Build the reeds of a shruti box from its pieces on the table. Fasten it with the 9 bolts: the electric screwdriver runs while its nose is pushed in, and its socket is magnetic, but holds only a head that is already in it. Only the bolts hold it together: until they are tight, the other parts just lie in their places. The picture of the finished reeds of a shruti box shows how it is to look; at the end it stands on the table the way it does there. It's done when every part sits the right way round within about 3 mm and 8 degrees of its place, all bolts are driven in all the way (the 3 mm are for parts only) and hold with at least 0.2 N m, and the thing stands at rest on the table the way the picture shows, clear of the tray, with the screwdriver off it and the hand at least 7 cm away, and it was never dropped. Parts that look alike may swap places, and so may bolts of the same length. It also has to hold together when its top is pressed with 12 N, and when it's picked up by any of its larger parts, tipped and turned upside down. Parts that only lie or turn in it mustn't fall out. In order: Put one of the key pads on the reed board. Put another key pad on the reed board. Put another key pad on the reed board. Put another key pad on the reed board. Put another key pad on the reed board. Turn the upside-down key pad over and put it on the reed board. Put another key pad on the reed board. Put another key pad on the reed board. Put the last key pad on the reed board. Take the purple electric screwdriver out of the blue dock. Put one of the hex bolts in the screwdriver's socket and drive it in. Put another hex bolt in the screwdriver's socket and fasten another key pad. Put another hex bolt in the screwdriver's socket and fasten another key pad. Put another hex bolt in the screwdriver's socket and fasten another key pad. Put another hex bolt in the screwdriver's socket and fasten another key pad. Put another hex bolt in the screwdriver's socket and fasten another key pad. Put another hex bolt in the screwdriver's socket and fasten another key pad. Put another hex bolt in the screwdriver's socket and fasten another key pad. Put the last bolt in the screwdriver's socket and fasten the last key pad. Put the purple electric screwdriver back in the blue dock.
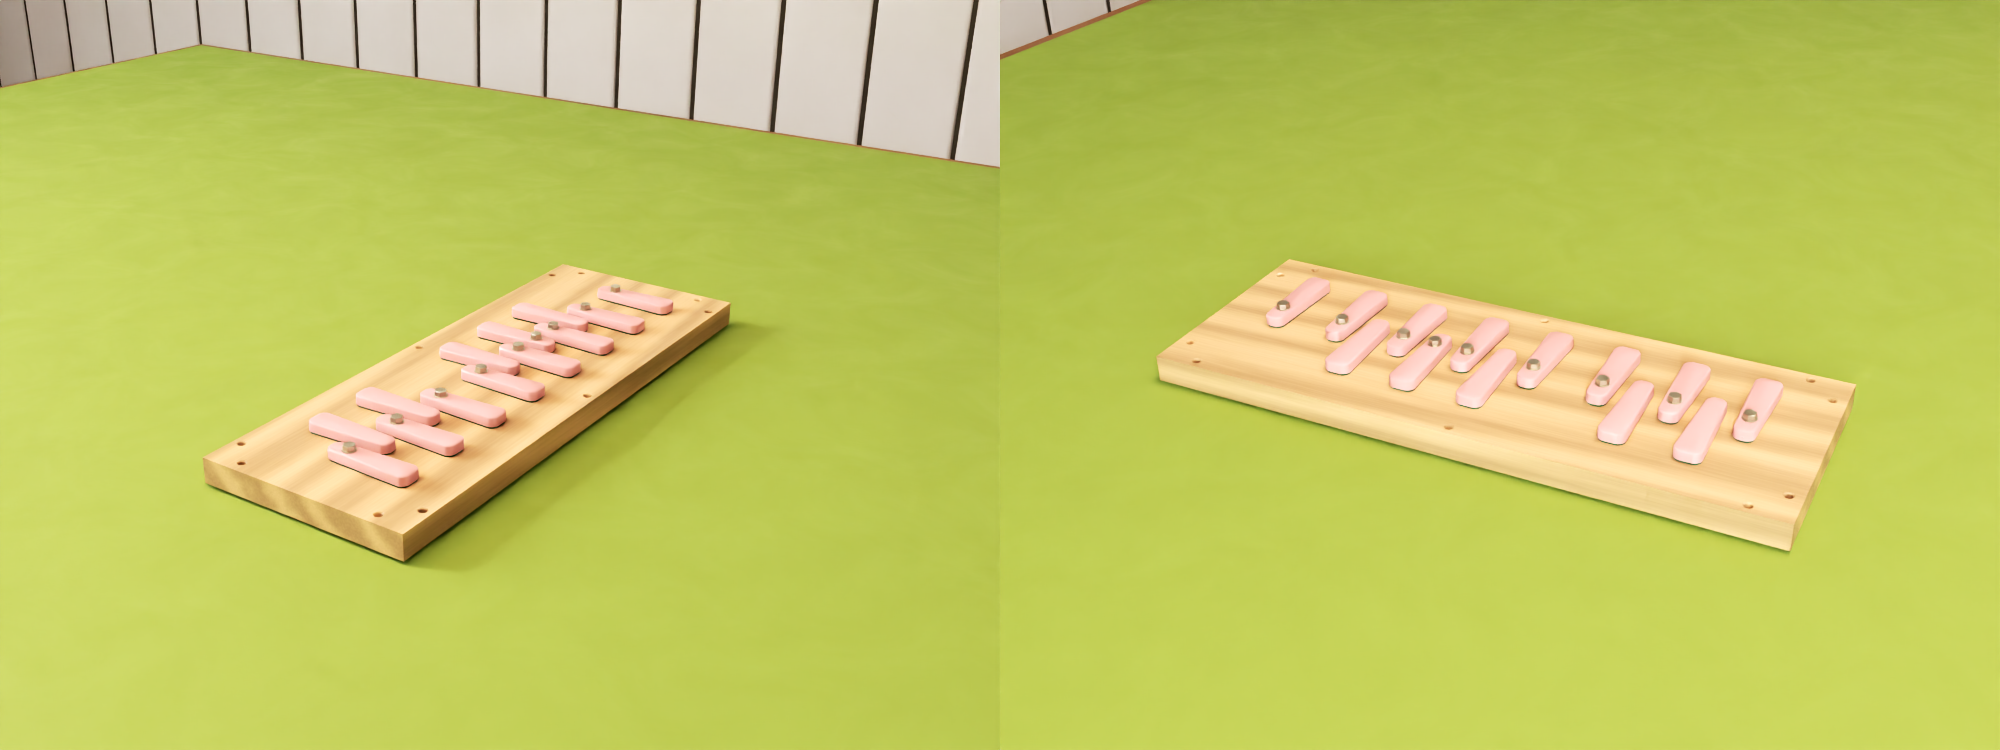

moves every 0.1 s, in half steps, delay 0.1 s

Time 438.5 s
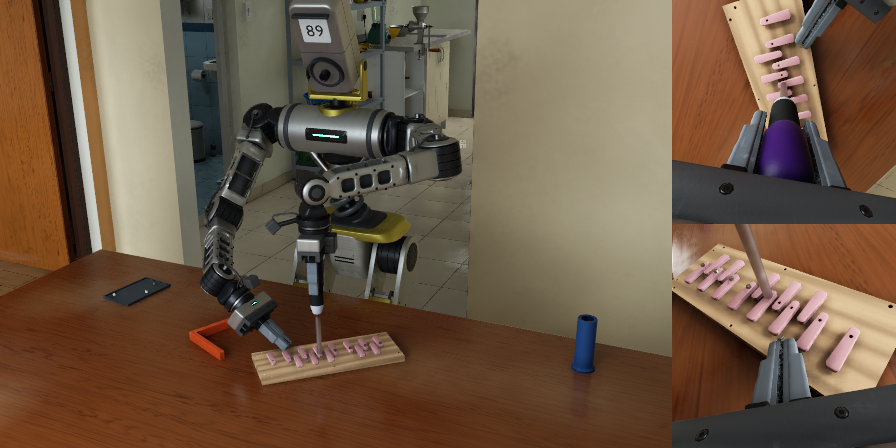C519 R468699628573557461453500412002e423655720 L485662622501600500520500598034e551600648

L500512500
hold
hold
hold
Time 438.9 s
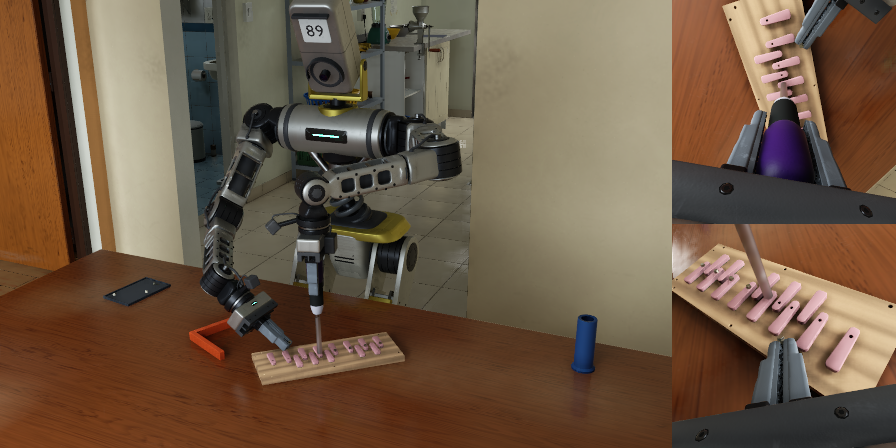C519 R468699628573557461453500412002e423655720 L485662622501600500519500598034e552600648

hold
hold
hold
hold
